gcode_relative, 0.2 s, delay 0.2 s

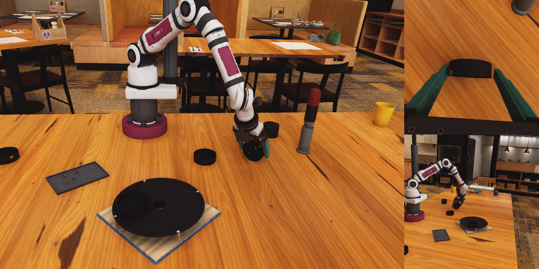R 250 362 40, -37 36 -86, 69 73 0, 80. Camera 1101 59 519, -89 13 -44, 13 99 4

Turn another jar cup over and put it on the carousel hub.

G91 G1 X2.0 Y-0.7 Z-0.4 A8.5 B9.0 C0.7 S80.0
